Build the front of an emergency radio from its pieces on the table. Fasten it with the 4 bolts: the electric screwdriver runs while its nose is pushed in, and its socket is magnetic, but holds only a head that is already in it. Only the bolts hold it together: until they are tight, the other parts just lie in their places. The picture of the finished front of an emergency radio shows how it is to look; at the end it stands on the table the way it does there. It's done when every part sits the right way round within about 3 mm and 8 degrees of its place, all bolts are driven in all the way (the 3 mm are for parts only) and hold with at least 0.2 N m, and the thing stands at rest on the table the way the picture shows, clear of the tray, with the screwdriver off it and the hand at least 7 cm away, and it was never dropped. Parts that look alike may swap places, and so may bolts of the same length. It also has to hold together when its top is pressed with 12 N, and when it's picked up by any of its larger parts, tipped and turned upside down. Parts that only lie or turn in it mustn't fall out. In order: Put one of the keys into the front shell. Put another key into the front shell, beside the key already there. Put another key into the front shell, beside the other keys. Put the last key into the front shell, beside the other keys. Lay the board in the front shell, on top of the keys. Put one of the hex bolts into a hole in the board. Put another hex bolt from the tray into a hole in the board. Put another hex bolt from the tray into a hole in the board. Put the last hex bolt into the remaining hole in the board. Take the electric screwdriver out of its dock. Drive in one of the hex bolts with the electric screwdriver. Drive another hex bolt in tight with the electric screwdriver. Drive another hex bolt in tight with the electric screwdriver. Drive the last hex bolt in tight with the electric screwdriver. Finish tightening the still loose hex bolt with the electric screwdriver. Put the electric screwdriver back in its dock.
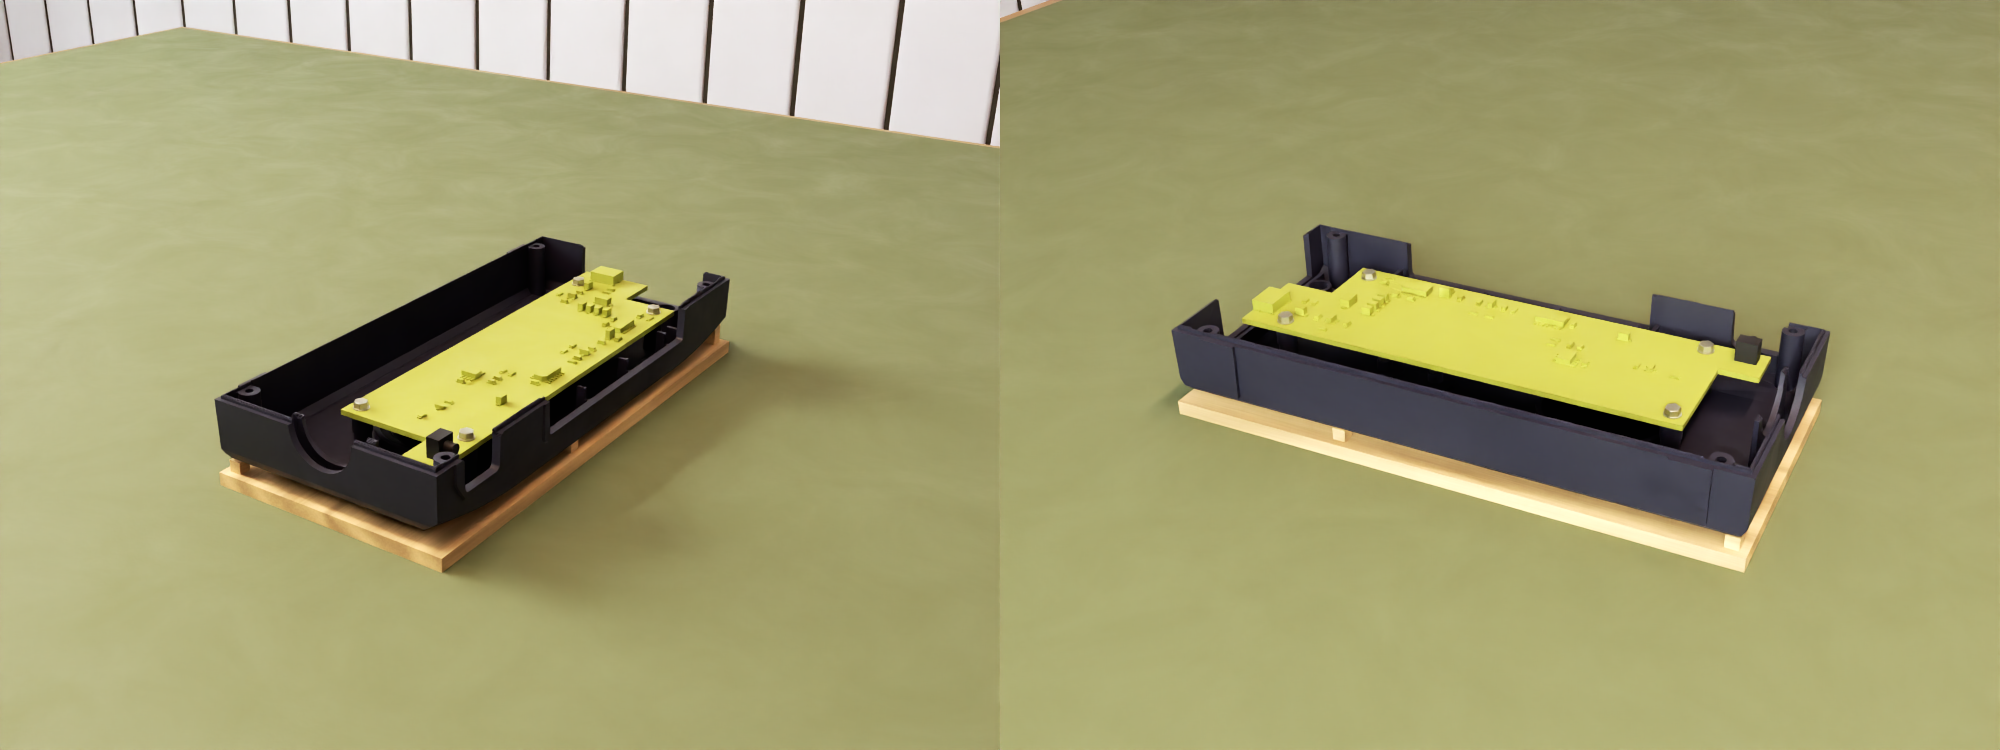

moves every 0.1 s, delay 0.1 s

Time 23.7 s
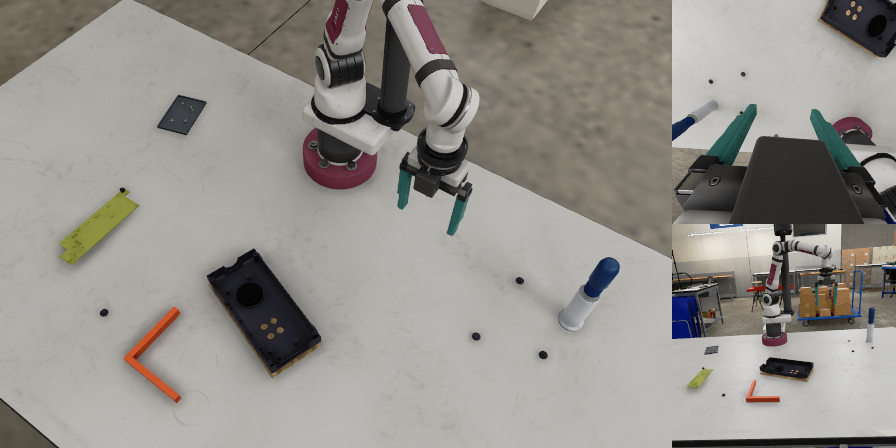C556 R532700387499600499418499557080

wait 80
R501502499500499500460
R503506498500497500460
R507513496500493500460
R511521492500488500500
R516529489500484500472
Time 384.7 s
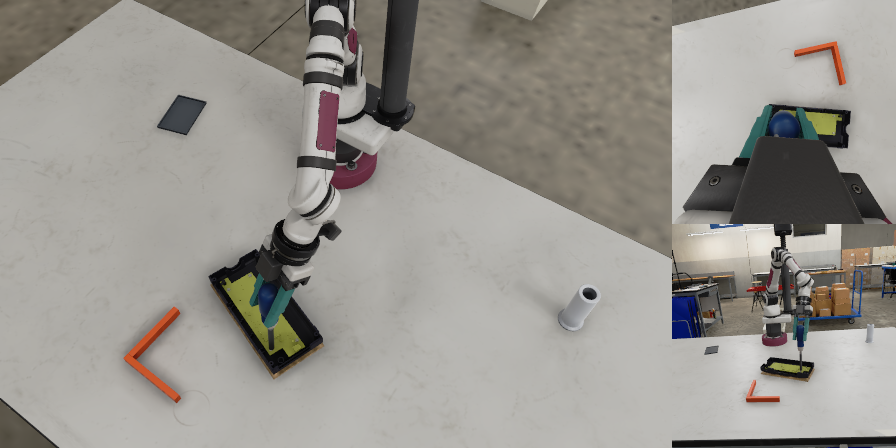C556 R466722357463589475443500582034

R500504499
R501505500
R501505500500500500500
hold
R500504500
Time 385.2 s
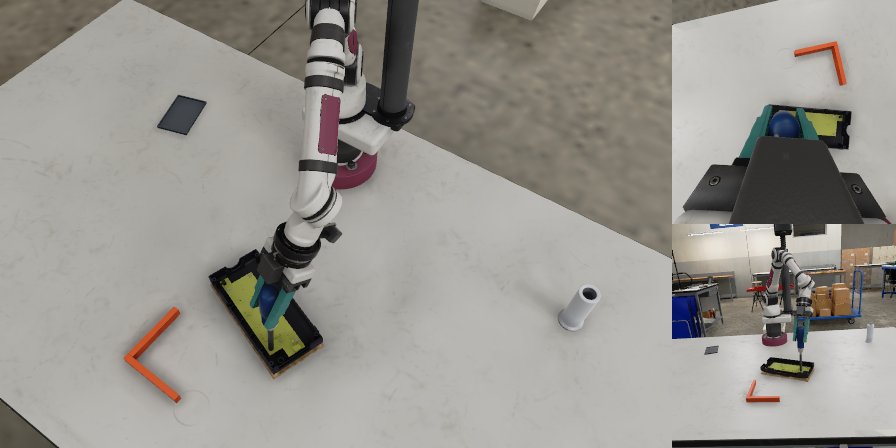C556 R466723356462589475443499582034

R500504501
hold
R499503499501500498500
R496503498501500497500
R495503498501500496500
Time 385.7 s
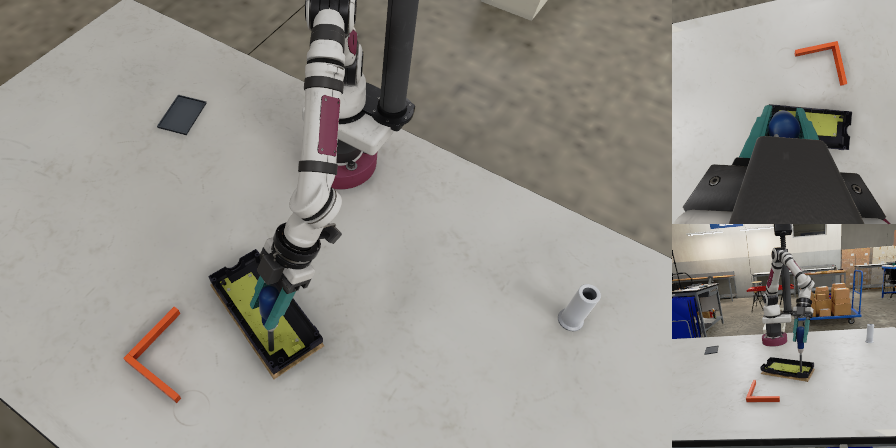C556 R465723356463590476443499582034

R495503498502500496500
R496503498502500496500
R496504499
hold
R499504500500501499500
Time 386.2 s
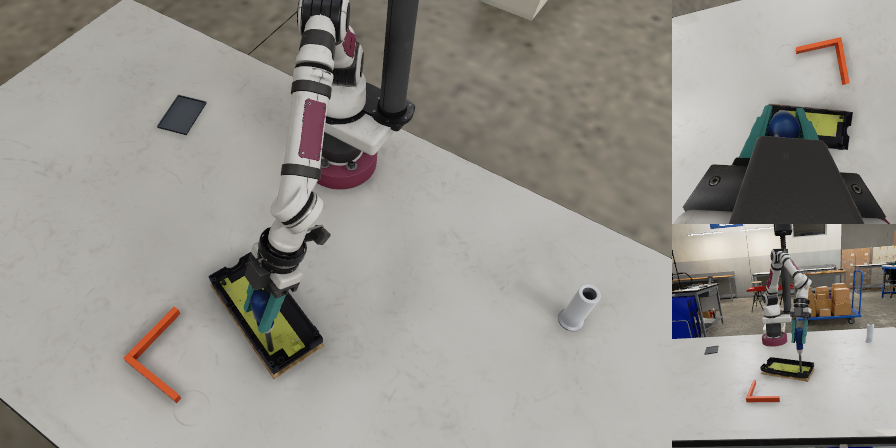C556 R463724355468592478443500582034

hold
R500504500
R500505500500500500500
R500505500
R500505500
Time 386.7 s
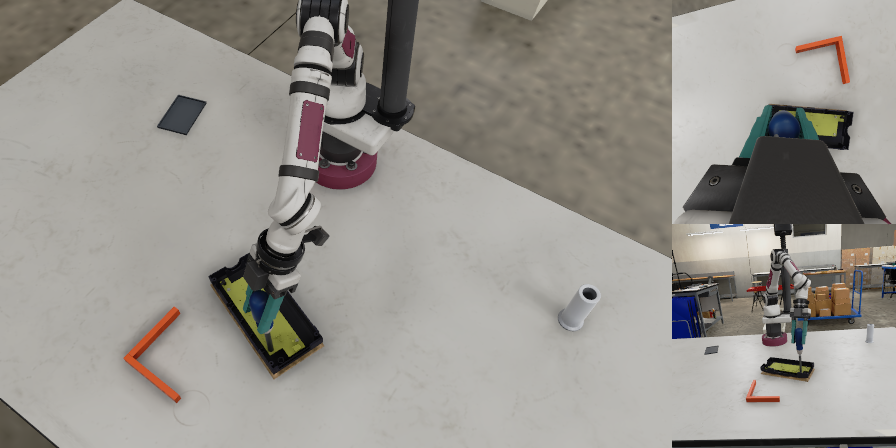C556 R463724355469592478443500582034

hold
hold
hold
hold
hold
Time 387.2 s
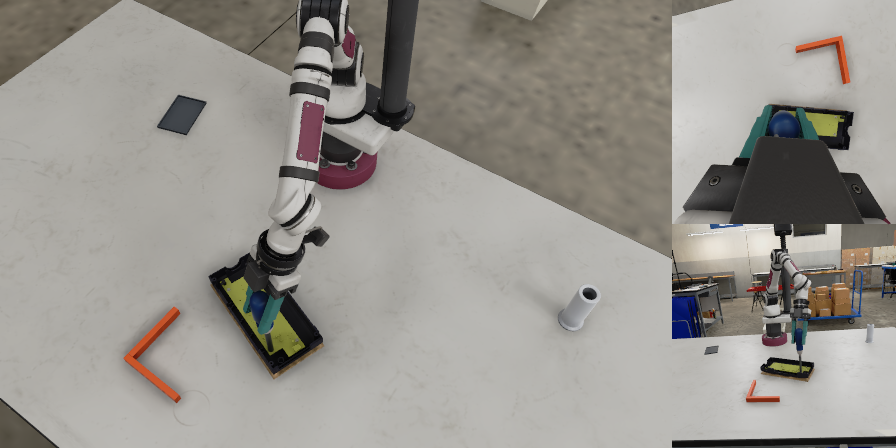C556 R463724355469592478443500582034

hold
hold
hold
hold
hold
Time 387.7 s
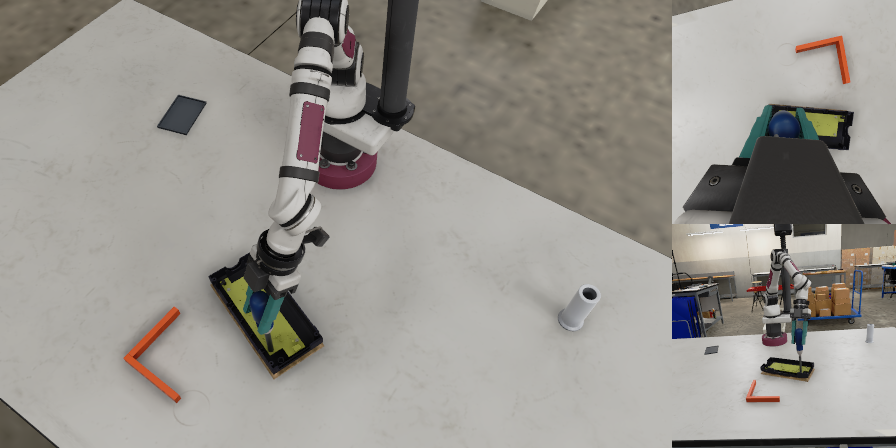C556 R463724355469592478443500582034

hold
hold
hold
hold
hold
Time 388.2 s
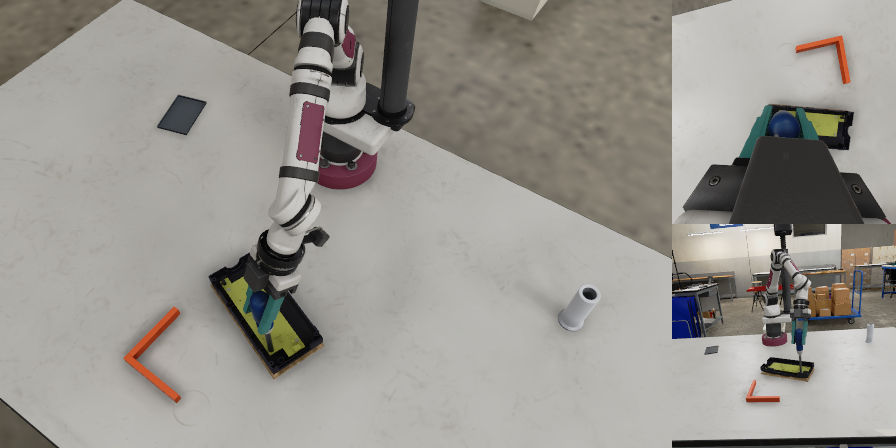C556 R463725355469592478443500582034

hold
hold
hold
hold
hold
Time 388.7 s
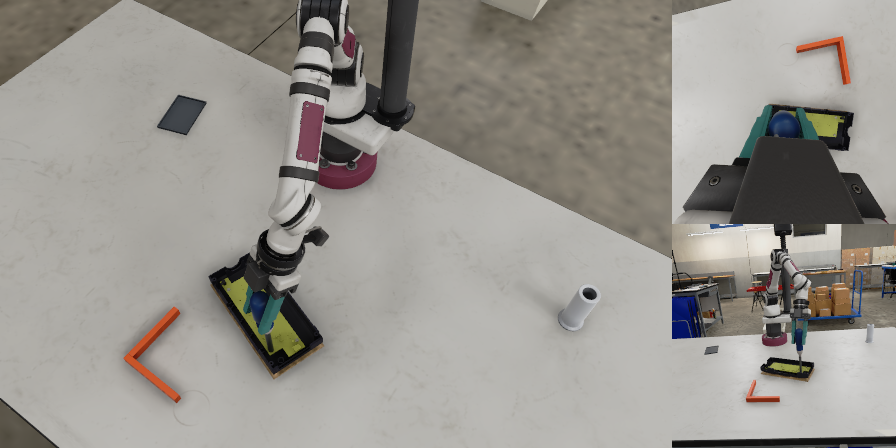C556 R463725355469592478442500582034

hold
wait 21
R500503500
R500500500
R501497499501500500500
R504498495504500503500
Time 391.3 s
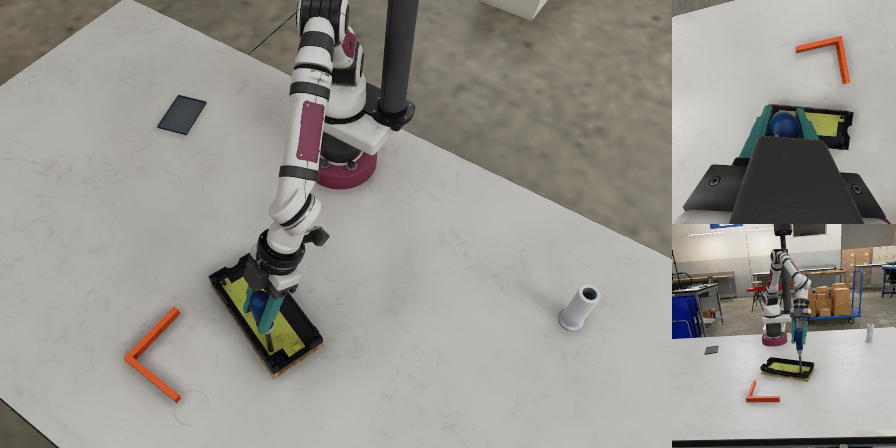C556 R463724355469592478443500582034

R508499491507500506500
R511500487509500507500
R511501483510499507500
R511503482510499508500
R511504483509499509500
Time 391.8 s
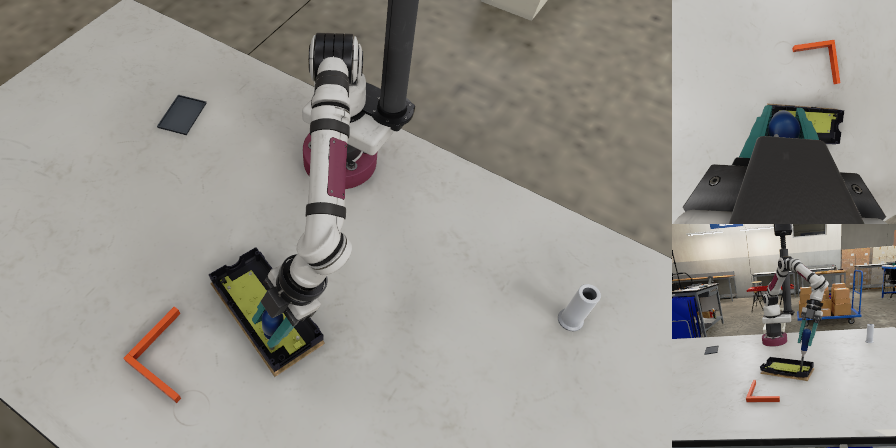C556 R468724348458590496444478580034

R511503484508500508500
R509503485507500506500
R505499490
R501495496
R498492501497499499500
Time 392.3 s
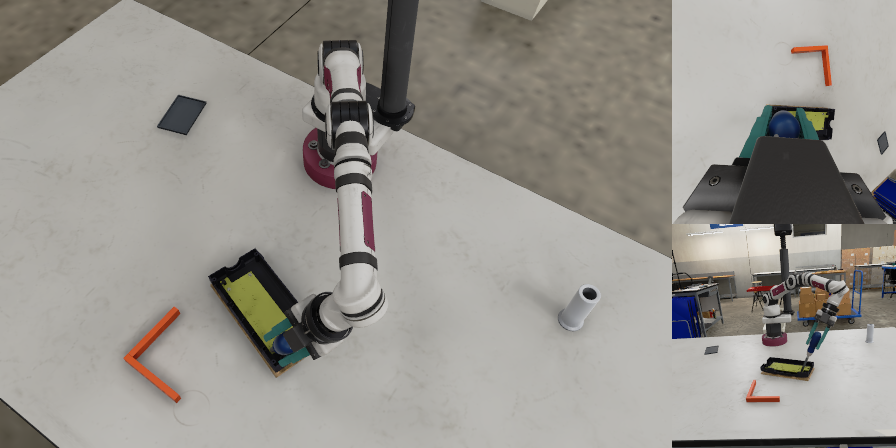C556 R472725342448585507447462576034

R497490504496500498500
R496487507495500496500
R496486511494500495500
R499487517493500495500
R503490523493501494500
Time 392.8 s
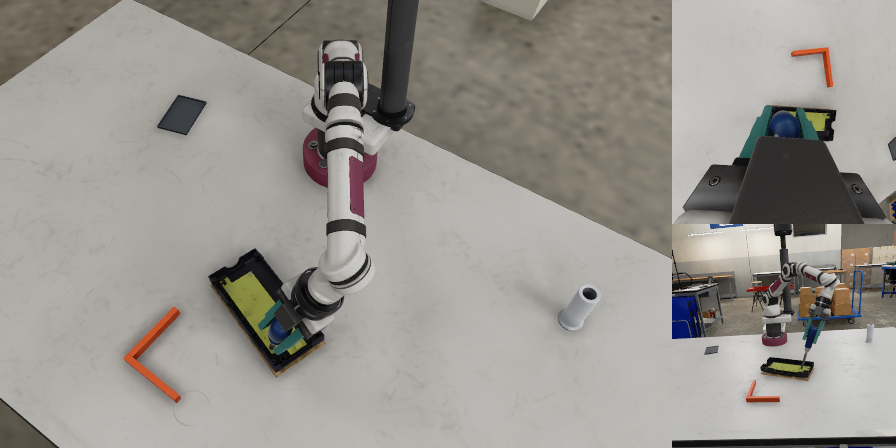C556 R471720346453588498445472579034

R506492529491501492500
R507494533488500490500
R506497529489500491500
R503499520493501493500
R501503510497501496500
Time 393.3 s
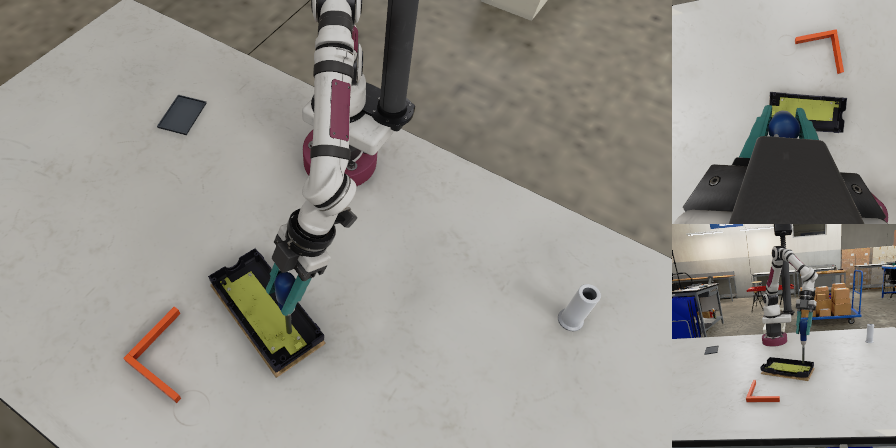C556 R473717361467592480443497582034

R500506504499500498500
R500505501
R500502500500500500500
hold
hold
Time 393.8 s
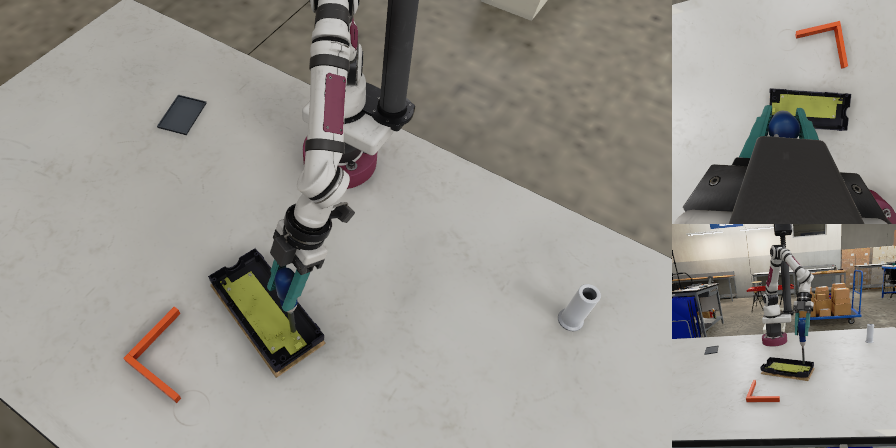C556 R473719363469593478443500582034

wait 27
R502500499500499500500
R506504495500498500500
R507506493500498500500
R505503495
hold
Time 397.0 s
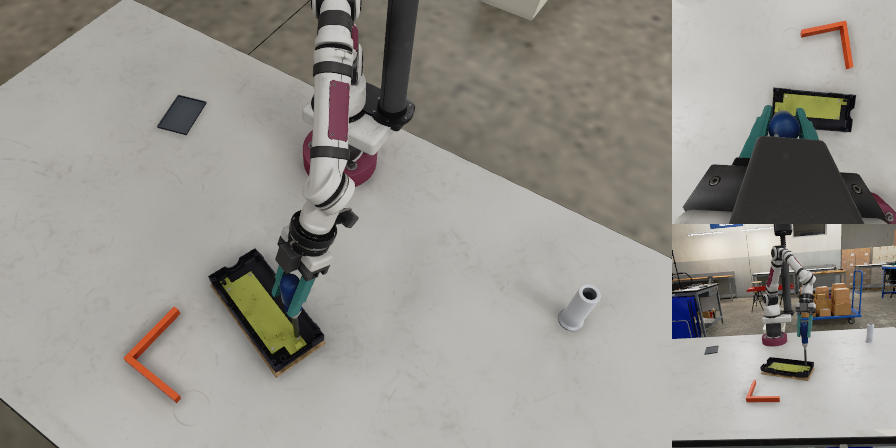C556 R475721361469593478441500581034

R500499500
hold
hold
R500500500
R500502500
R500503501
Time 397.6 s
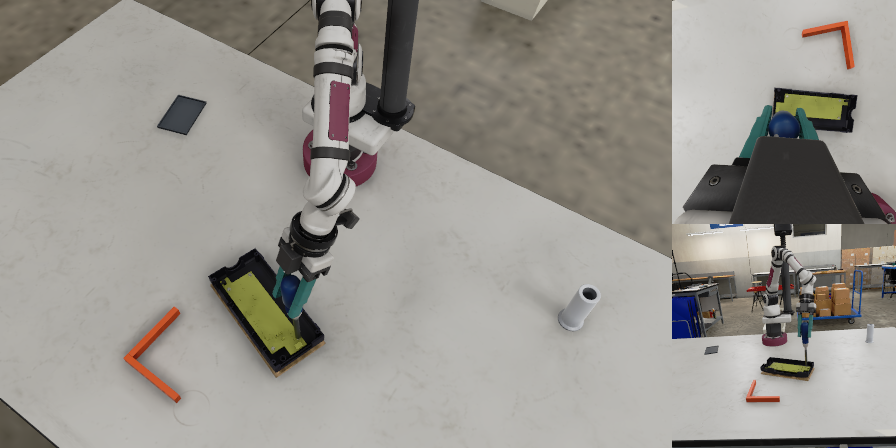C556 R475721360469593477441500581034

R500503501
R500503500
R500503500
R500504500
hold
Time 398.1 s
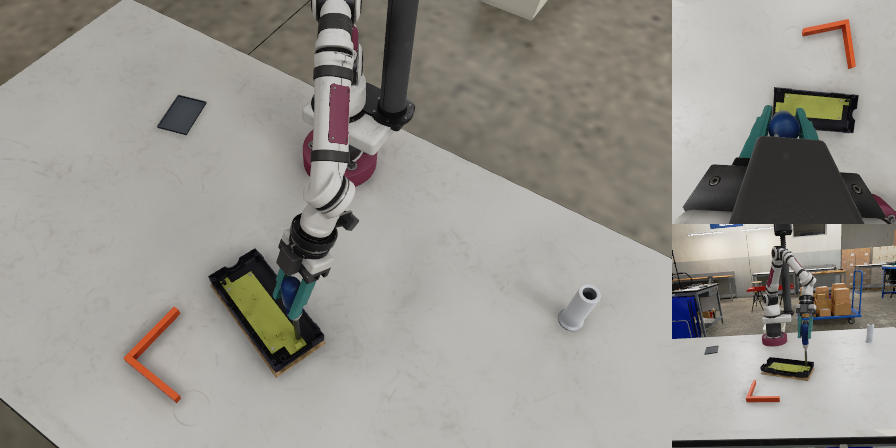C556 R475723360470593477441500581034

R500503500
R500504500
hold
R500503500
R500504500
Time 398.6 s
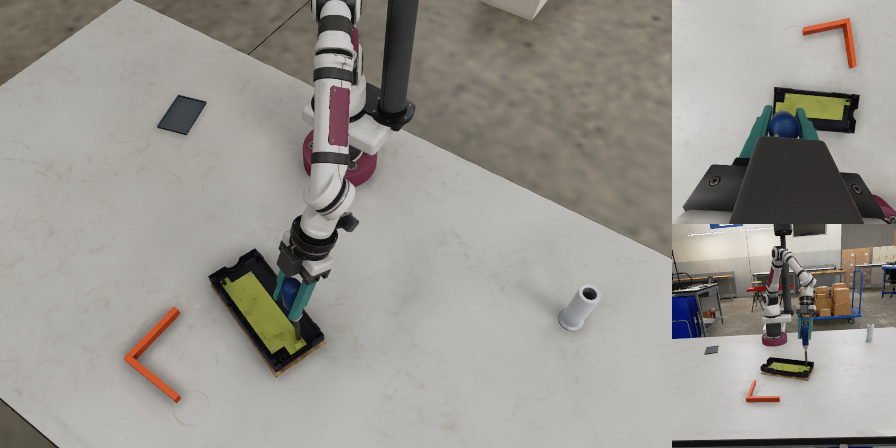C556 R475724360470593478441500581034

hold
R500504501
R500504501
R500504500
R500504500
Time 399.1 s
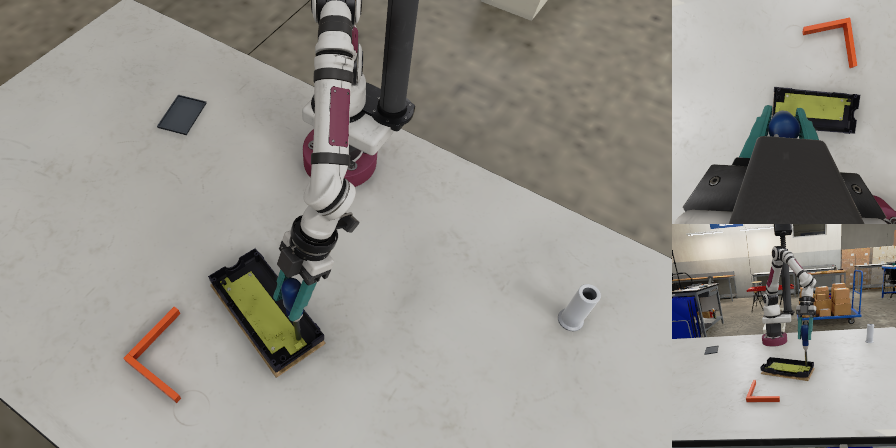C556 R475724361469592477441501581034

hold
hold
hold
hold
hold
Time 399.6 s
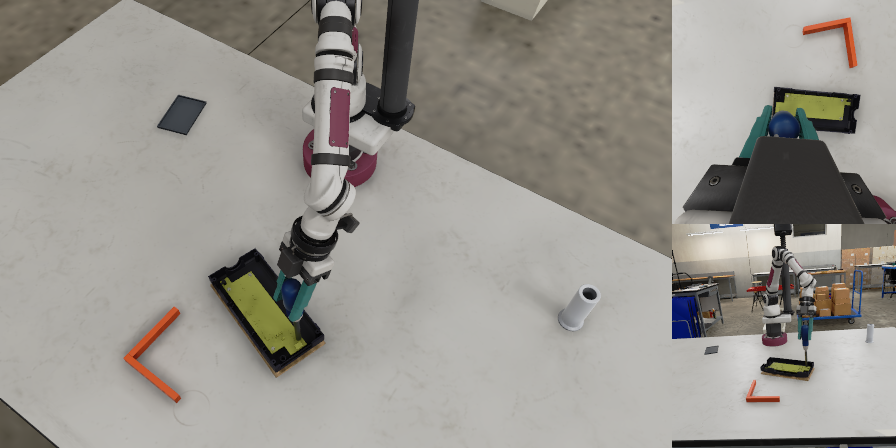C556 R475724360469592477441500581034

hold
hold
hold
hold
hold
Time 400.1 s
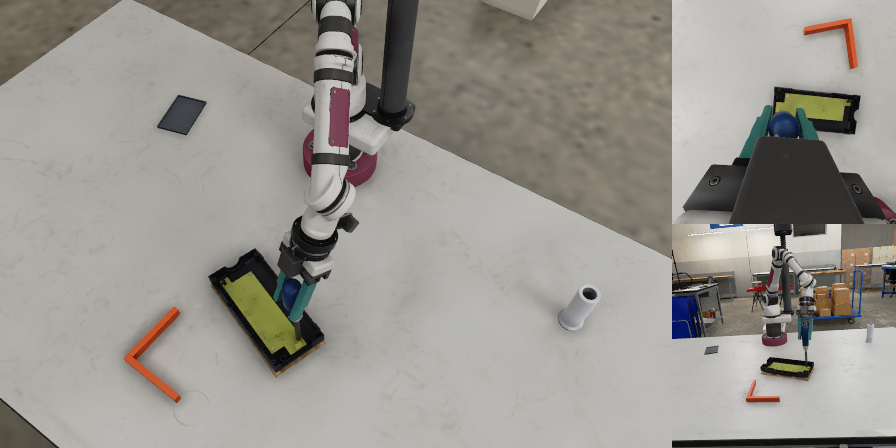C556 R475724360470592477441500581034

hold
hold
hold
hold
hold
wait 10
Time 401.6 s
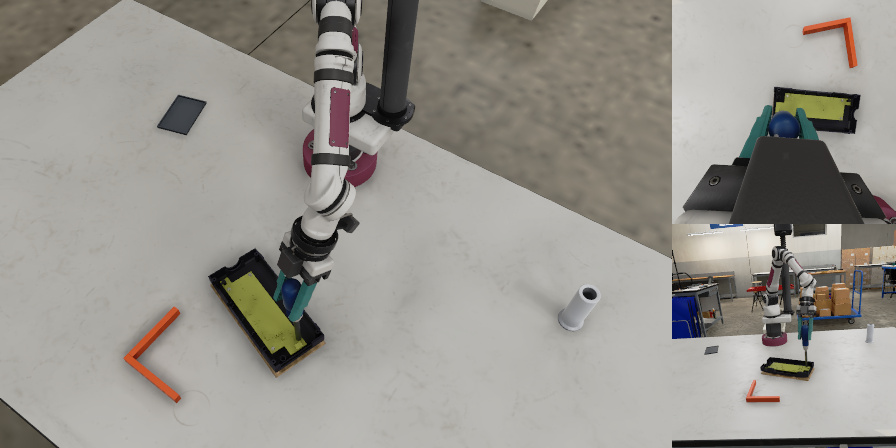C556 R475724360469592477441500581034

hold
R500501500
R500497500
R502497498502500501500
R506498492506500504500
R509499487509500507500
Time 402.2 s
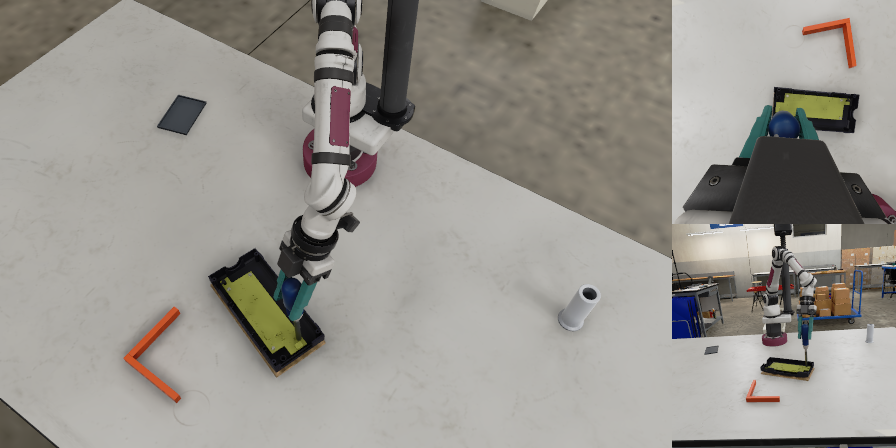C556 R475724360469593479441499581034

R511501484509500508500
R511502483509499508500
R512503483510499508500
R511503484509499508500
R510504486508499508500
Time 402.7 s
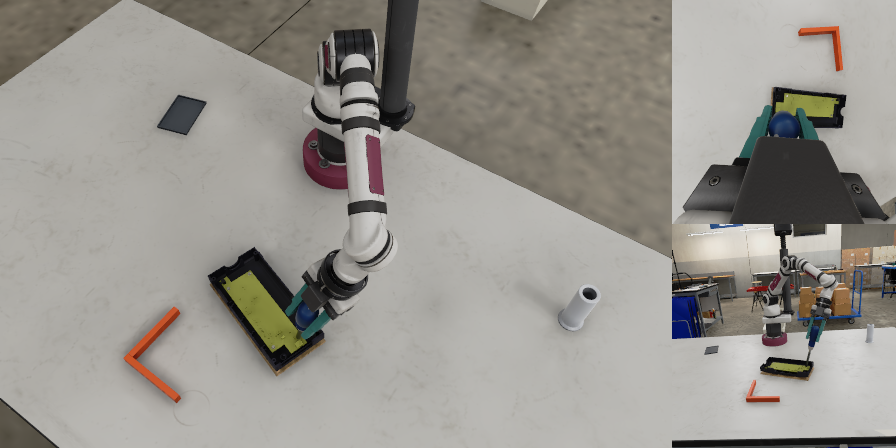C556 R481725352455589499444472578034

R508502490506500506500
R504498495
R500494499499499499500
R497491504496499497500
R497488507495500496500
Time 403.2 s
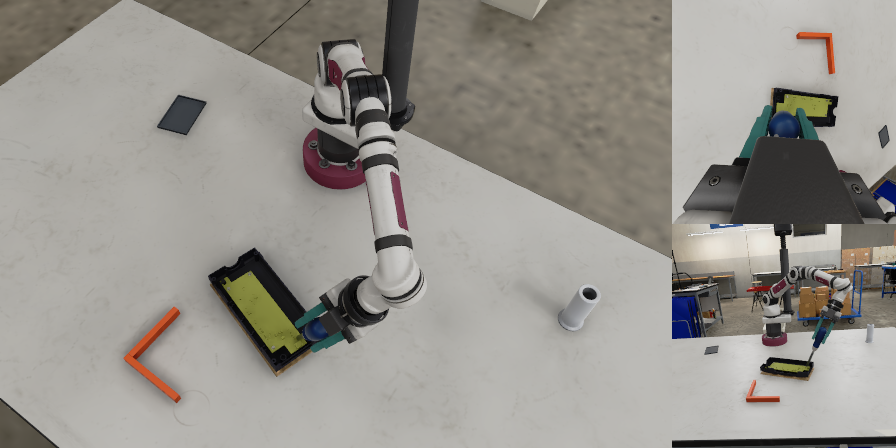C556 R485725348448585506445462574034

R499486509495499495500
R508487508497496495500
R521490507500492495500
R534492506502487495500
R545492507503482494500
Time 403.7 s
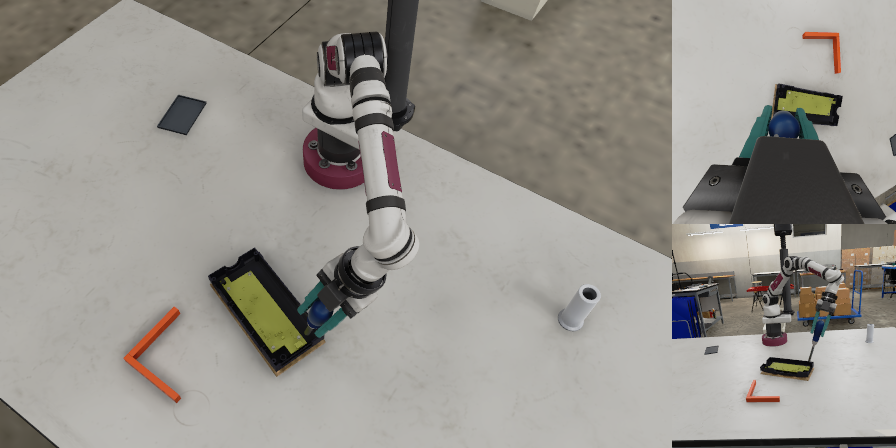C556 R488719352456590496438472573034

R551491508504479494500
R554491509504477493500
R555491509503476493500
R555490510503476493500
R554489510503476493500
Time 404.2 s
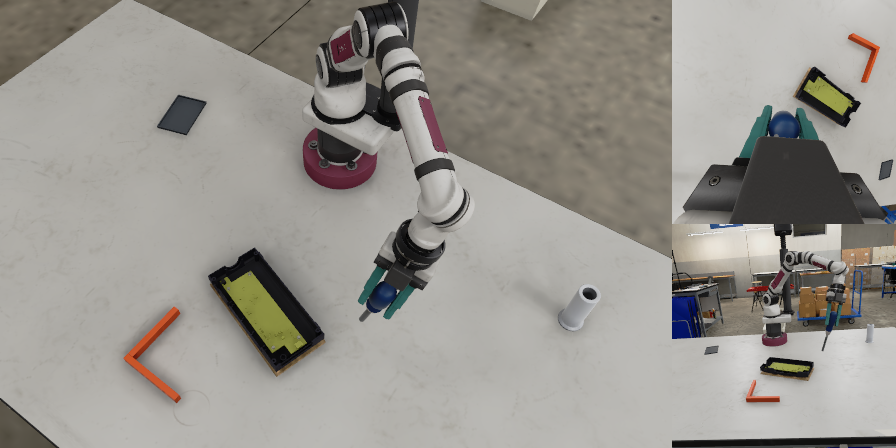C556 R515715355469594486412477542034

R554490509502476493500
R555490509501476494500
R556489510501475494500
R556488510501475494500
R556488510501475494500
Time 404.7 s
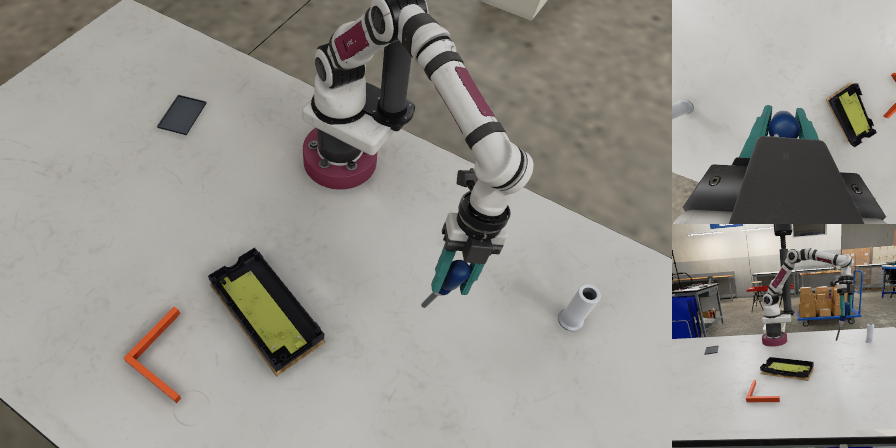C556 R548709361489597479401488494034

R556489509500475494500
R555490508499474493500
R555490509499473493500
R555489511499473494500
R555489512498473494500
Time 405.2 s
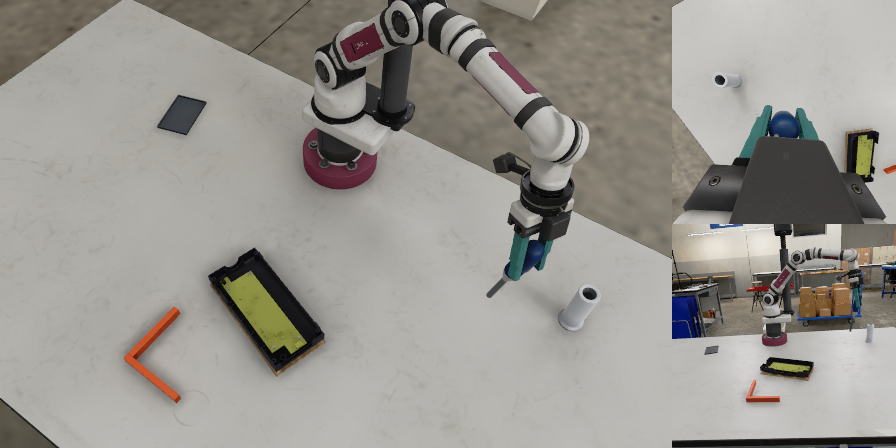C556 R578703367510597479414497449034

R555489511497473493500
R555489510497473493500
R553490511497474494500
R547491510497477494500
R537494506497483495500
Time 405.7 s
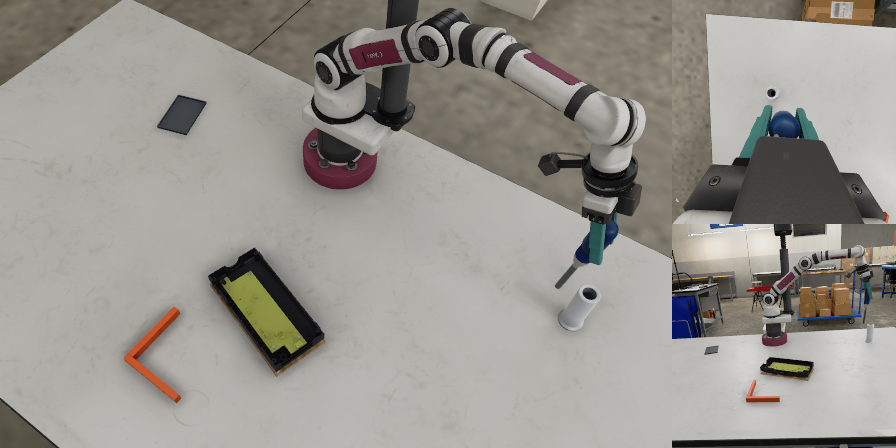C556 R605698373527595483444501417034

R525499502498489496500
R513506501499494498500
R505507500
hold
R500500500
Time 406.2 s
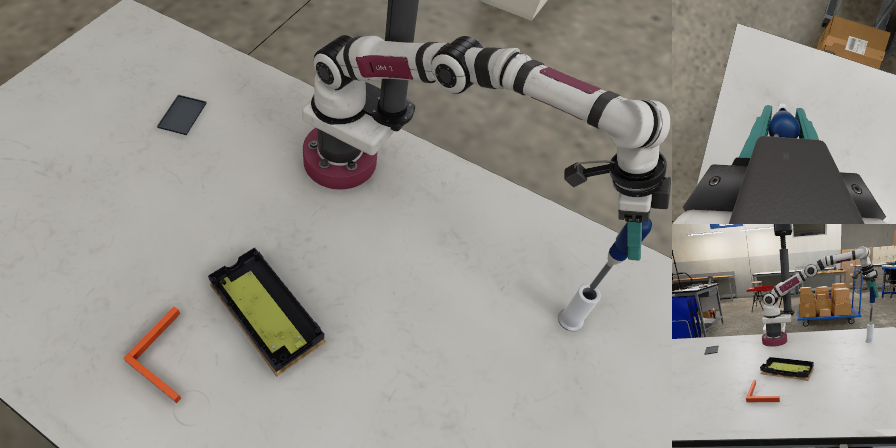C556 R617699375535593486461501408034

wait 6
R500501500
R500506500
R500511500
R501518500
R501523500
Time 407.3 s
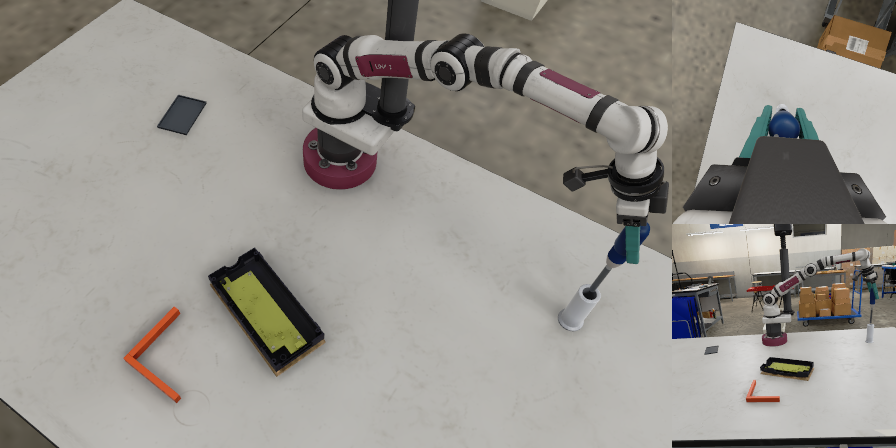C556 R617703375535593486460501408034

R500528501
R499531501
R500532501
R500531500500500500500
R500527500
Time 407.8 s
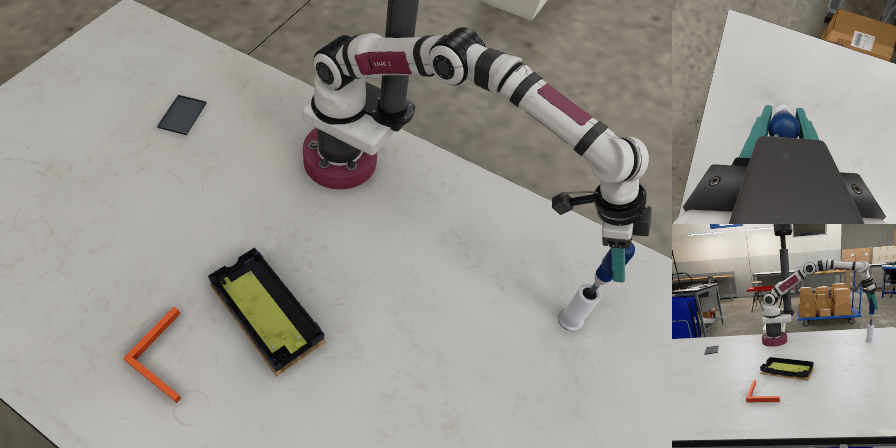C556 R617717375535593486460501408034

R499521500
R499514500
R499509500
R499506500
R499505500
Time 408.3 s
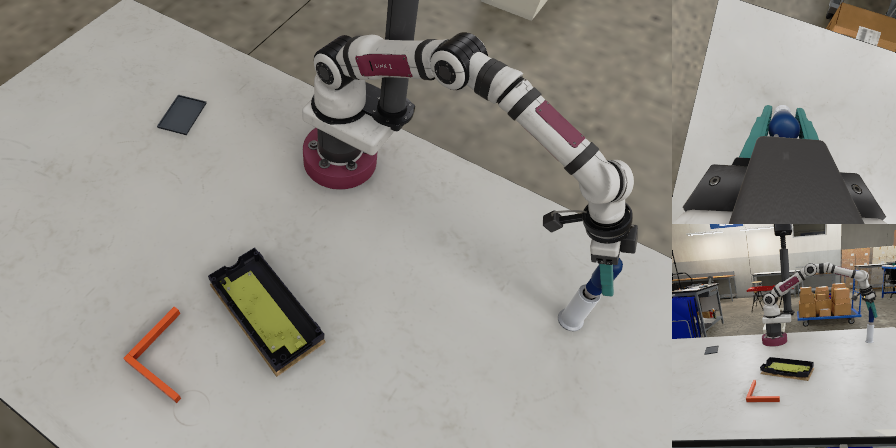C556 R617728375535593486460501408034

hold
R501502501500500499525
R501501501
hold
hold
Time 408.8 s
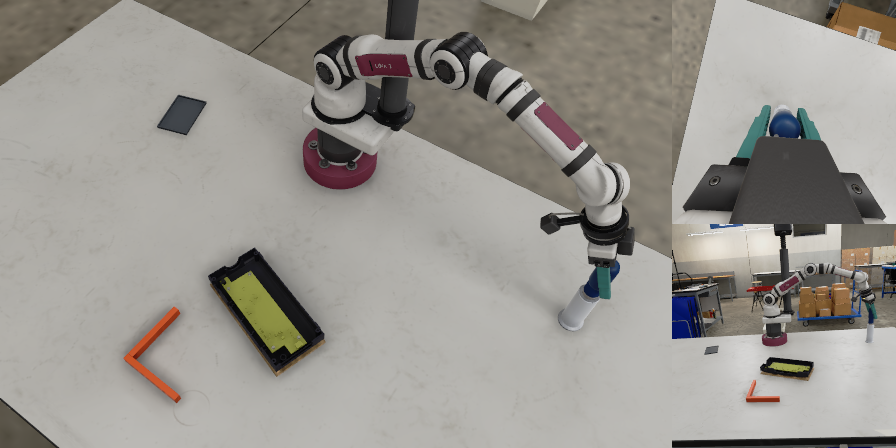C556 R617730375535592486460501408046

hold
hold
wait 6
R498496500
R496490501
R492480502
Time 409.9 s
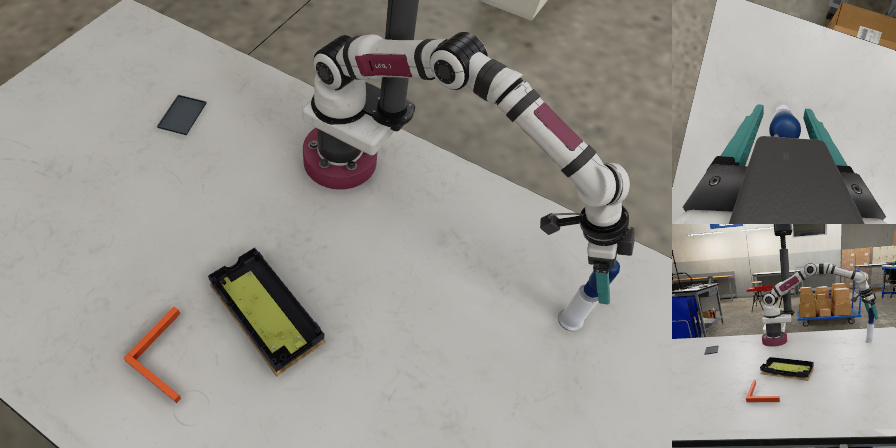C556 R617729375536592486460501408059

R488470504
R486464505
R486463505
R488471504
R492481503
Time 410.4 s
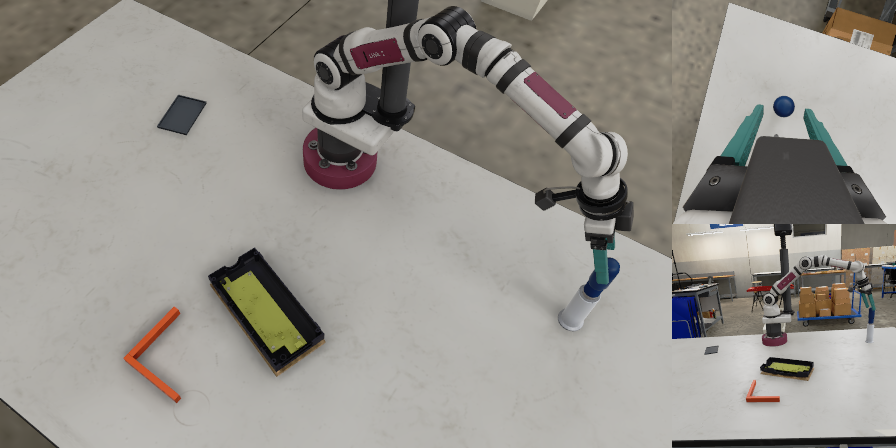C556 R611713377536592485460501408059

R496490502
R499496501
hold
hold
hold
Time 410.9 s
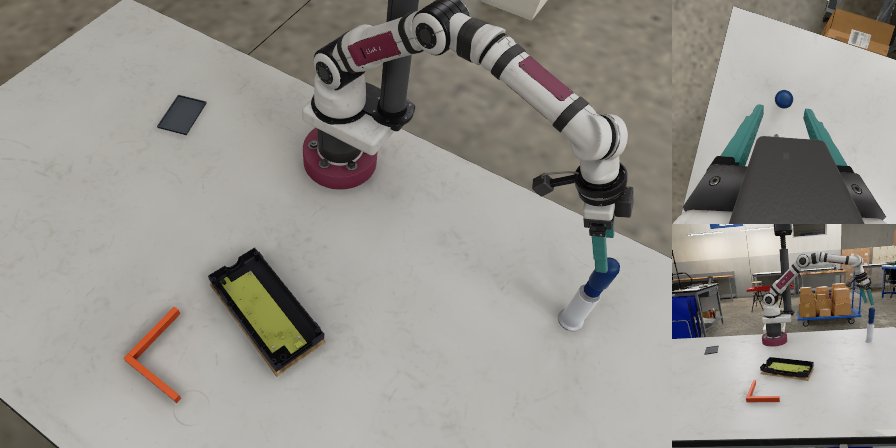C556 R608708378536592486460501408059

hold
hold
hold
hold
hold
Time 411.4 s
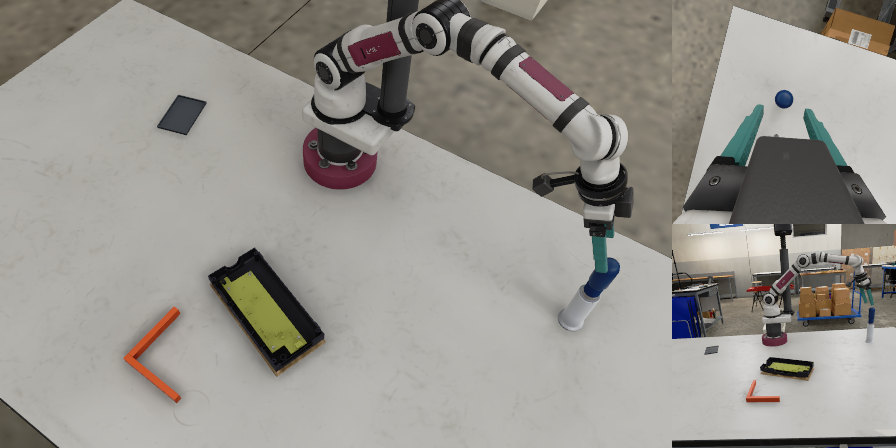C556 R608708378536592486460501408059

hold
hold
hold
hold
hold
